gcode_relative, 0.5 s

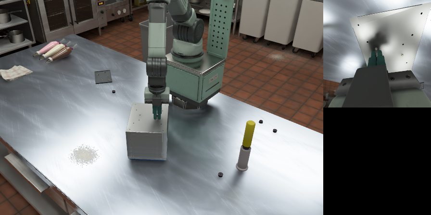R 388 117 164, -2 -2 -100, 63 -77 0, 6. Camera 1136 790 892, -62 -54 -57, -66 75 0

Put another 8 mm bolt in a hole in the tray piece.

G91 G1 X1.8 Y-10.7 Z-0.1 A0.3 B-0.1 C-59.1 S0.0
